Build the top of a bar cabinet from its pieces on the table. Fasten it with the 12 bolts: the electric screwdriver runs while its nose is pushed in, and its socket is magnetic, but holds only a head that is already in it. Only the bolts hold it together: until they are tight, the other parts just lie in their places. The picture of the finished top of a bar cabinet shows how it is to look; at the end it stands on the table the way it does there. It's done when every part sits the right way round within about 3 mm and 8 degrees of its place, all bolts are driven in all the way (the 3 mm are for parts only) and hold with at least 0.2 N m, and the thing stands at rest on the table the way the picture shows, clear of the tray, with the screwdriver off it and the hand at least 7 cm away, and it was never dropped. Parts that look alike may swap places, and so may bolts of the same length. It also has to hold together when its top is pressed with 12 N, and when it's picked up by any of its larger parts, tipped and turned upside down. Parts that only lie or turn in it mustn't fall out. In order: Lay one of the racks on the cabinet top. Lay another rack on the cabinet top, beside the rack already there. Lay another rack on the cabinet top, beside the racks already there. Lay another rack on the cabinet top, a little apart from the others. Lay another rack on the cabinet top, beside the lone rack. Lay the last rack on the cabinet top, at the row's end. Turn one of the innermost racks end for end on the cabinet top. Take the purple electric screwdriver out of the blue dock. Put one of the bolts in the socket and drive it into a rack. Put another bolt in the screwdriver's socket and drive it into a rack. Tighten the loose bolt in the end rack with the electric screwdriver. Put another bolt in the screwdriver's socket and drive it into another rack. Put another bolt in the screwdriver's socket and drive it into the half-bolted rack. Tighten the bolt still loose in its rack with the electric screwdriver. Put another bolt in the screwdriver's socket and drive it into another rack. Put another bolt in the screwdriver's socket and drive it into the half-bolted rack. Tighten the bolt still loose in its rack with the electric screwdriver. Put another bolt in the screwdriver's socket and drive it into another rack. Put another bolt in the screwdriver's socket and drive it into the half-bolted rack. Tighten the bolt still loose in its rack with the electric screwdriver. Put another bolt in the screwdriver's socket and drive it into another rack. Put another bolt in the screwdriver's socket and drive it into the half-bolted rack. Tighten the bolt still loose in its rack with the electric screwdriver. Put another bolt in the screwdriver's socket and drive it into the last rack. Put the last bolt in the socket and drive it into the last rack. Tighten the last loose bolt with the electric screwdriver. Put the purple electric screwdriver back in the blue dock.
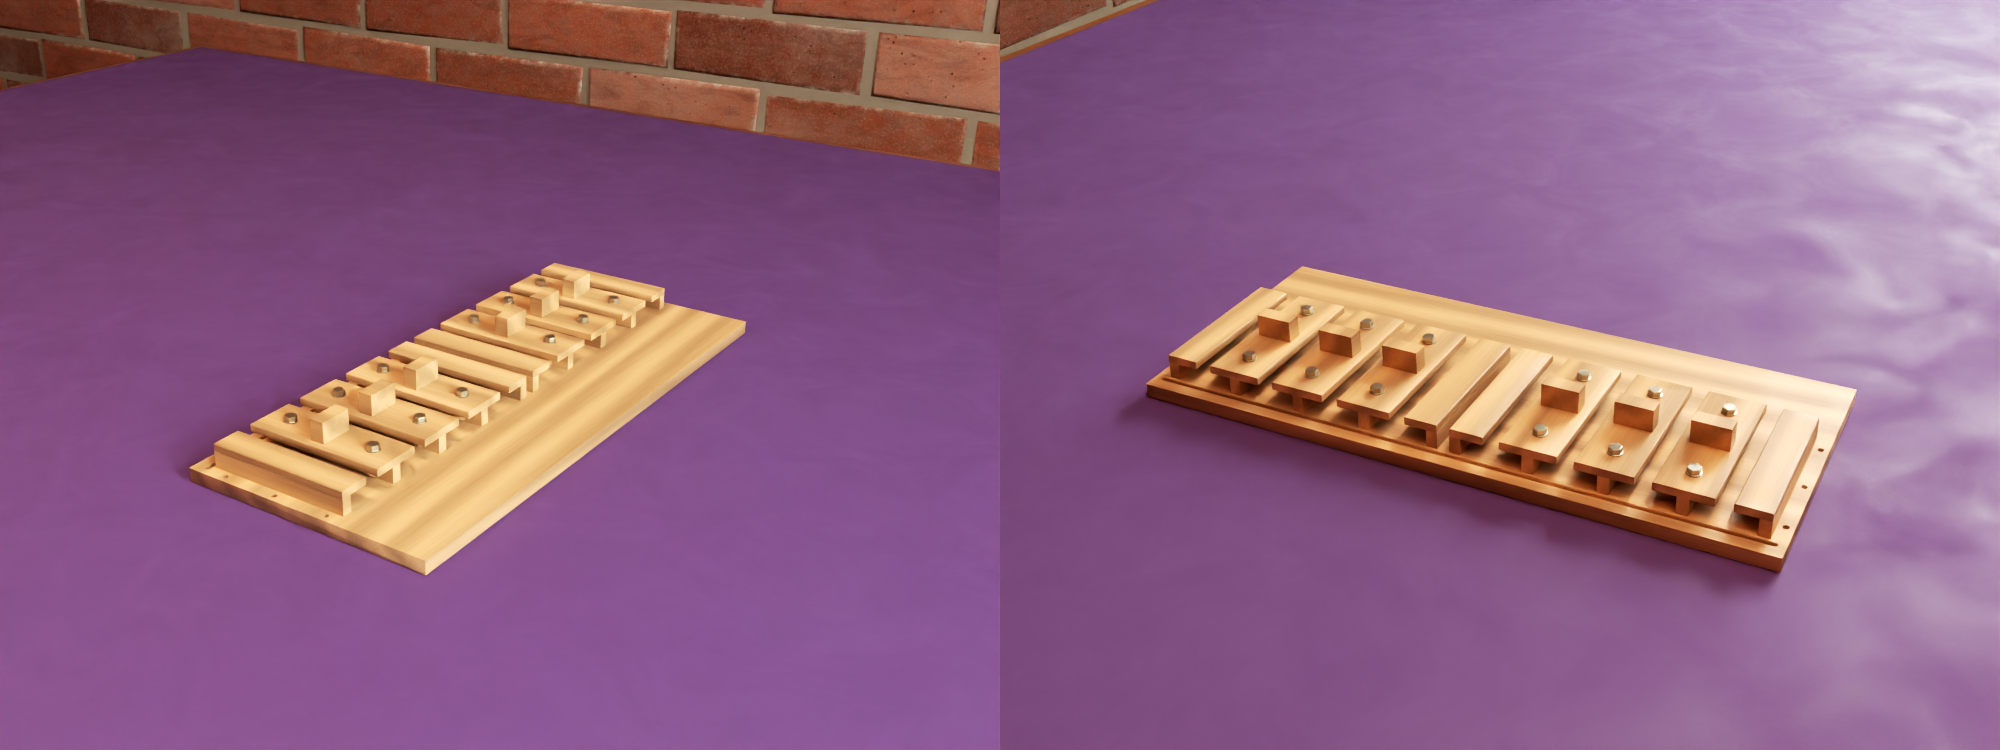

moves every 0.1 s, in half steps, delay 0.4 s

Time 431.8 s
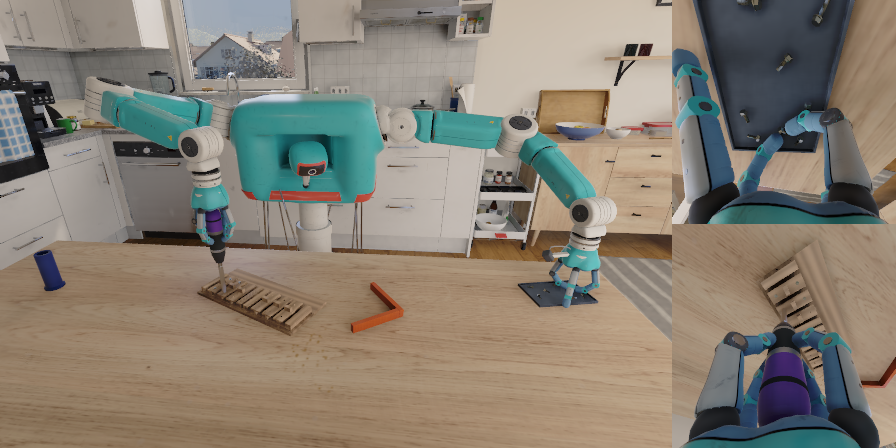C524 R427591443499600499595500470029t500479623i521500622m500521622r479500622e366517475 L646634446500600500421500561009t500511611i595500609m500489611r405500610e623547506

Rm497469480 Lm500498502
Rm497469480
Rm497469480
Rm497469480
Rm497469480 Lt500497501m500503501
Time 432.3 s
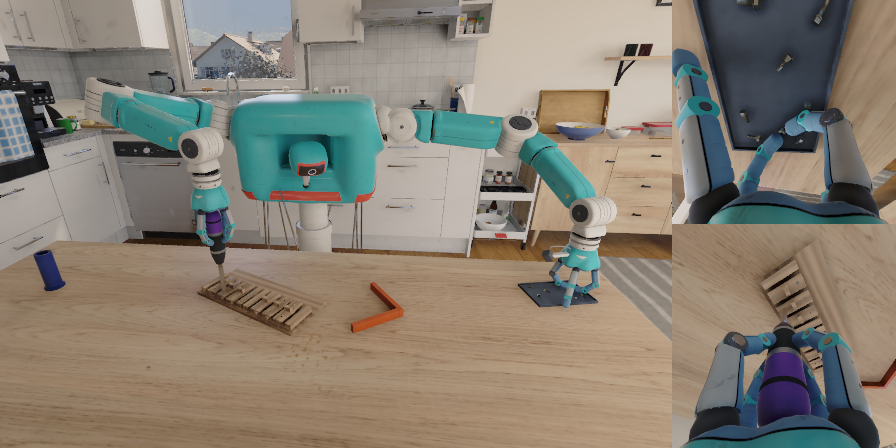C524 R427592443499600499595500470029t500479623i521500622m500521622r479500622e366518475 L646634446500600500421500561009t500511611i595500609m500489611r405500610e623547506

Rm497469480 Lt500495500m500505500
R499504502m497469480
Rm497469480 Lt500495500m500506500
R499504502m497469480 Lt500499500m500501500
Rm497469480 Lt500498499m500503498r500500499
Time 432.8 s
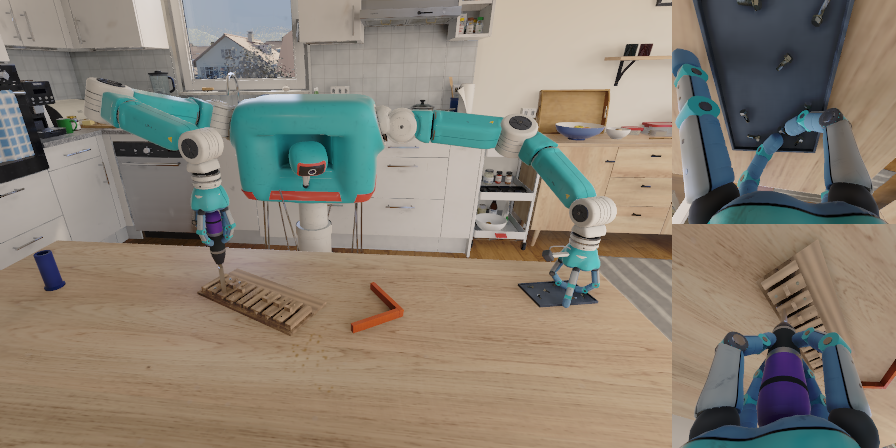C524 R427592443499600499595500470029t500479623i521500622m500521622r479500622e366518475 L646634446500600500421500561007t500510612i595500609m500489612r405500610e623547506

Rm497469480 Lt500498497i498500502m500505496r502500501
R499504502m497469480 Li497500503r503500502
Rm497469481 Lt500497498i496500503r502500502
R499504502m497469480 L499500502i496500503
Rm497469480 Li497500502m500505497r501500501
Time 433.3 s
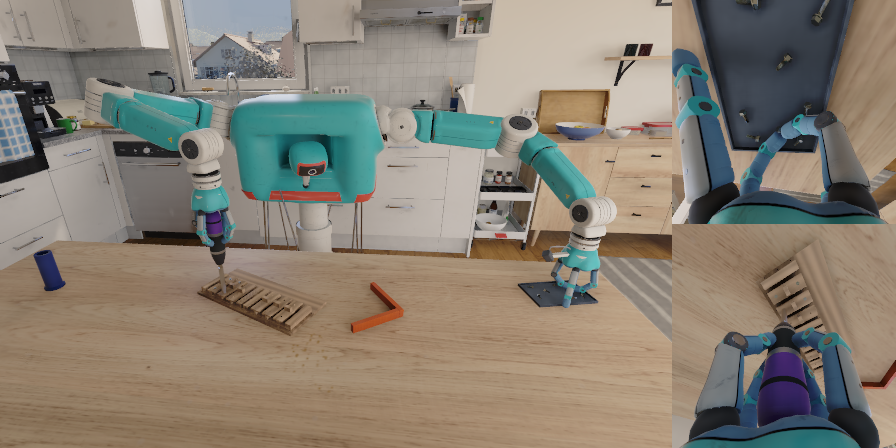C524 R427592443499600499595500470029t500479623i521500622m500521622r479500622e366518475 L646635446500600500421500561000t500506611i595500609m500494611r406500610e623548506

R499504502m497469480 Lt500496498i495500504m500506496r502500502
Rm497469480 Lt500495497i494500504m500507495r504500503
Rm497469480 L499498502m500508495r504500503
Rm497469480 L499494502r504500503
Rm497469480 L501490502i494500504r504500503
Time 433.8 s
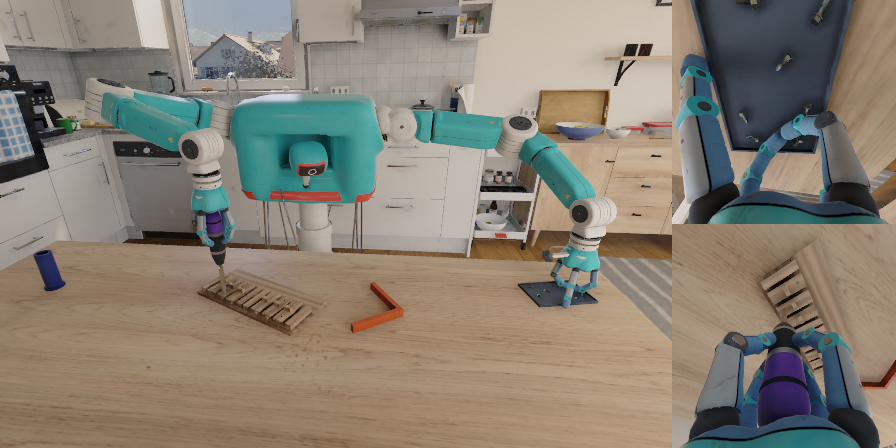C524 R427592443499600499595500470029t500479623i521500622m500521622r479500622e366518475 L646635446500600500421500561000t500506610i590500613m500494610r409500613e623548506

Rm497469480 L501486502i494500504
Rm497469480 L499486502r503500502
Rm497469480 L499486502i494500503
Rm497469480 Li495500503
Rm497469480 Li495500503
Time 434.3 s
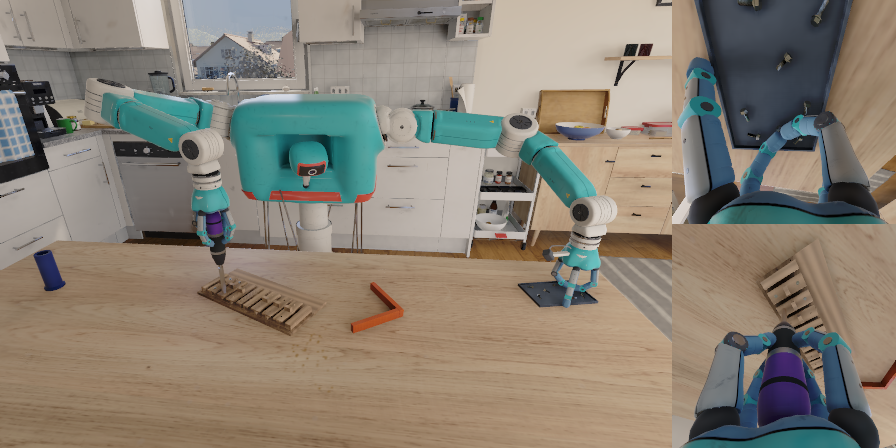C524 R428592443499600499595500470029t500479622i521500622m500521622r479500622e366518475 L646634446500600500421500561000t500505610i587500616m500495611r413500616e623547506

Rm497469480 Li495500503
Rm497469480 Li496500502r501500500
Rm497469480
Rm497469480 Lr501500501
Rm497469480 Li496500502r504500502
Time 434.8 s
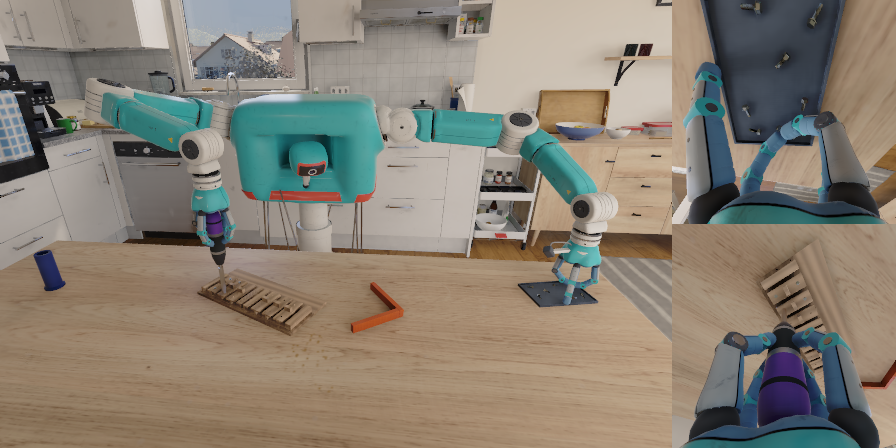C524 R427592443499600499595500470029t500479623i521500622m500521622r479500622e366518475 L646632446500600500421500561000t500505611i582500619m500495611r416500618e623545506

Rm497469480
Rm497469480 Lr501500501
Rm497469480 Lr501500501
Rm497469480 Li496500502r501500501
Rm497469480 Lr499500499
Rm497469480 Lr497500498
Rm497469480 Li496500502r497500498
Rm497469480 Lr500500499
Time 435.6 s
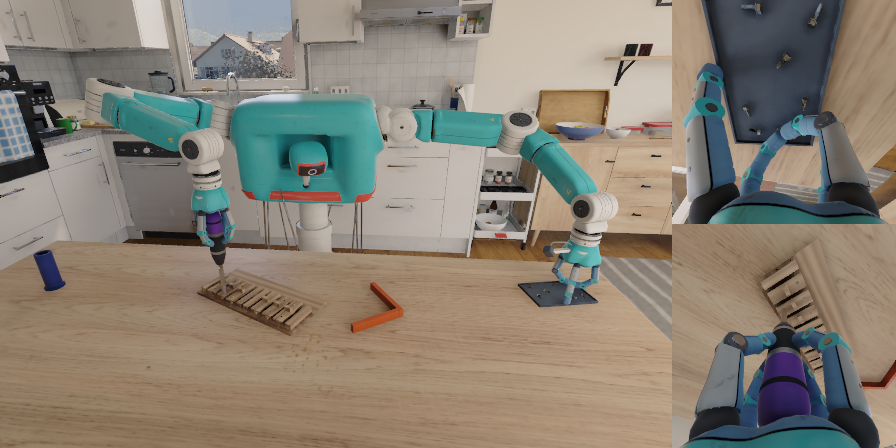C524 R427592443499600499595500470029t500479623i521500622m500521622r479500622e366518475 L646632446500600500421500561000t500505611i581500619m500495611r418500620e623545506

Rm497469480 Lr501500501
Rm497469480 Li496500502r502500501
Rm497469480 Lr503500502
Rm497469480 Lr501500500
Rm497469480 Lt500496497m500506495
Rm497469480 Lt500497498m500505496r500500499
Rm497469480 Lr502500501
Rm497469480 Li497500501m500504497
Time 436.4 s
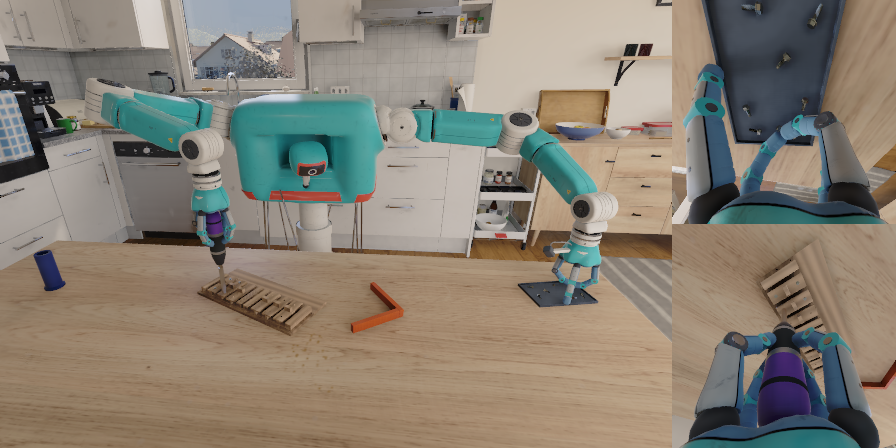C524 R427592443499600499595500470029t500479623i521500622m500521622r479500622e366518475 L646632446500600500421500561000t500505611i580500620m500495611r420500621e623545507

Rm497469480 Lt500498498i498500501r501500500
Rm498469480 Li499500500r499500499
Rm498469480 Li501500500r497500498
Rm498469480 Lt500498499m500503498r496500498
Rm498469480 Li501500500
Rm498469480 L500494500i501500499r497500499
R499502502500498500500m498469480 L498488499r498500499
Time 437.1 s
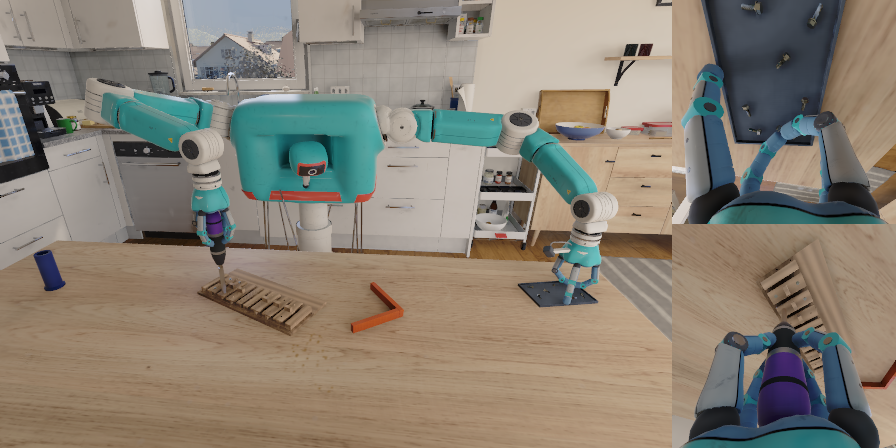C524 R427592443499600499595500470029t500479623i521500622m500521622r479500622e366518475 L646632446500600500421500561000t500505611i581500619m500495611r422500621e623545507

R499500502500496500500m498469480 L498480501
R499498502500494500500m498469480 L498468501i501500499
R494496505499494498500m498469480 L485462502499502502500
R490496507496494493500m498469480 L462466503502508509500r499500499
R479498515491496487500m498469480 L438472505502514513500i501500500
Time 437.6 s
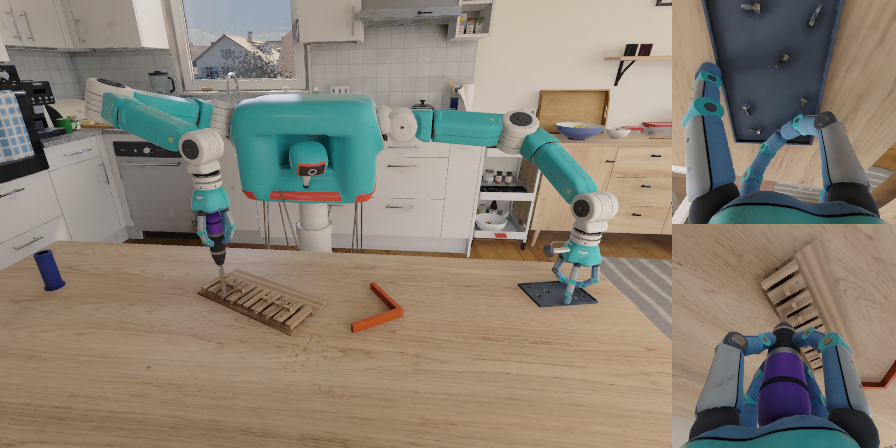C524 R428592443499600499595500470029t500479622i521500622m500521622r479500622e366518475 L646631446500600500421500561000t500505611i582500618m500494611r417500618e623545507

R470498523485498479500m498469480r531500479 L417478507501520517500
R465502525483498474500m498469480 L404482509501522519500
R463504527483500474500m498469480 L397484509498522520500
R464508525483500474500m498469480 L398486507498524522500
R464510523483500474500m498469480 L400488508498524522500
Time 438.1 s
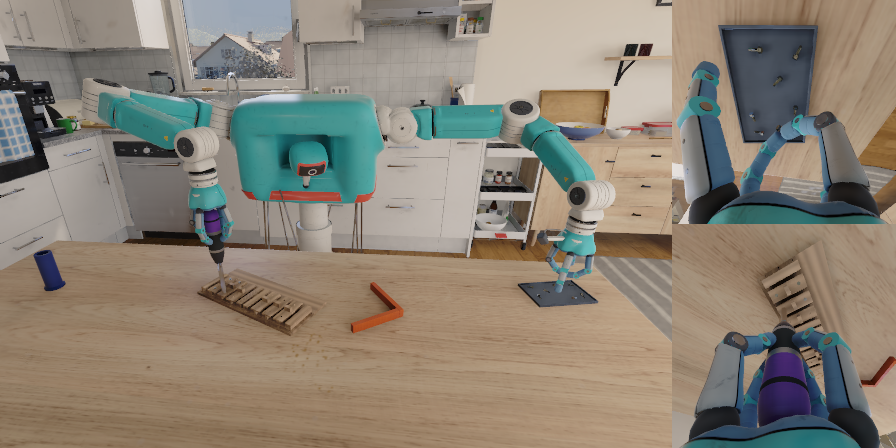C524 R426591444504600496597495475029t500479623i521500622m500521622r479500622e361518479 L638624446495600501425496566000t500505611i584500617m500494611r417500618e623537508

R464512523485500475500m498469480 L398486507498522522500
R467514521483500472500m498469480 L396486507498522522500
R472514519485498475500m498469480 L400486506496522522500
R479512515489500482500m498469480 L400486506493522523500
R487508509493500490500m498469480 L398486507493522523500
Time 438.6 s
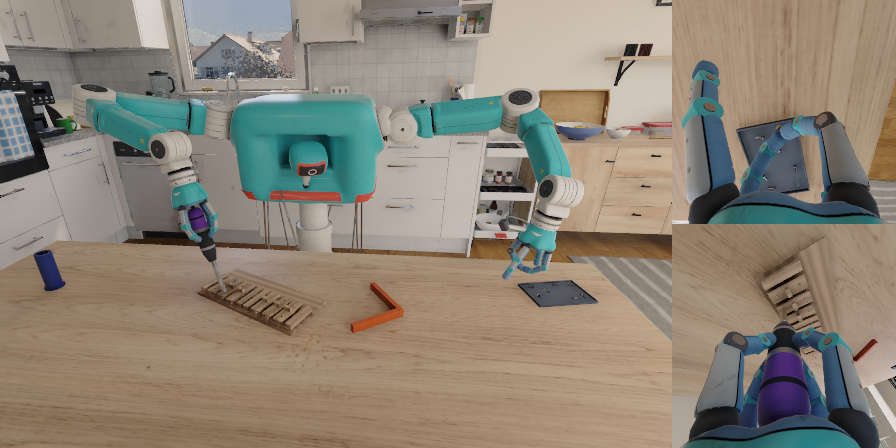C524 R417593450528594480592468478029t500479623i521500622m500521622r479500622e343522497 L611620448477597503442484580000t500505611i584500618m500494611r416500617e623531509

Rm498469480 L398488507493522523500
Rm498469480 L400486508491520522500
Rm498469480 L397486509491520522500
Rm498469480 L397486509491520522500
Rm498469480 L398488507489520522500
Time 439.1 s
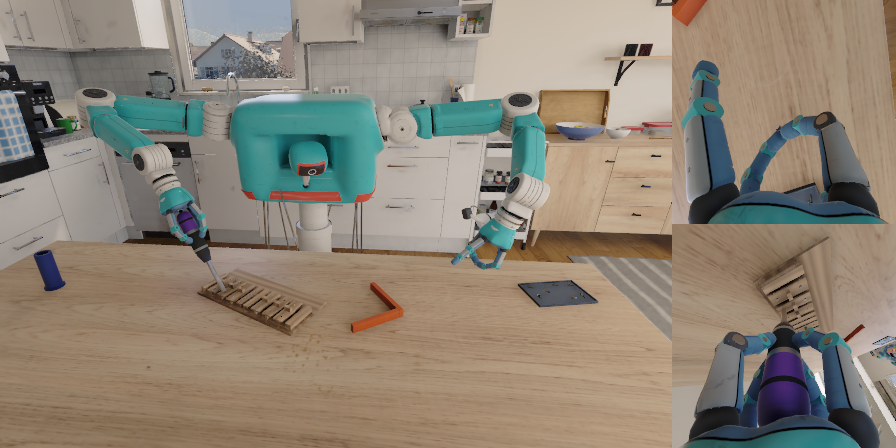C524 R410597454545584470584449483029t500479623i521500622m500521622r479500622e335525514 L583617450459591505464479591000t500505611i584500618m500494611r416500617e623534509

Rm498469480 L400488508489518522500
Rm498469480 L398486507489518522500
Rm498469480 L398486507487518523500
Rm498469480r531500480 L398486506487516523500e477558470
Rm498469480 L402486507487516523500
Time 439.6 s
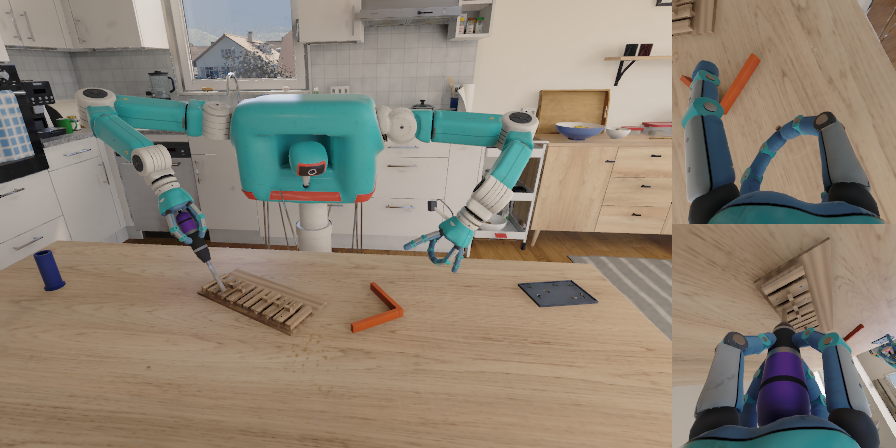C524 R410597454545584470584449483029t500479623i521500622m500521622r479500622e334525514 L555614452442581507486482597000t500505611i584500618m500494611r416500617e623547506

Rm498469480 L402486507485516523500
Rm498469480 L417490507488512519500m500504497
Rm498469480 L442492506492508512500
Rm498469480 L467494505496504507500
Rm498469480 L487496502497502503500
